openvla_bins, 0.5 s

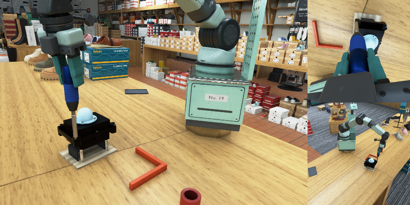R -207 -57 541, 4 87 48, -91 -17 39, 34. Camera 389, 4 -95 -32

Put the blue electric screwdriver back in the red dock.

147 127 105 128 120 125 65
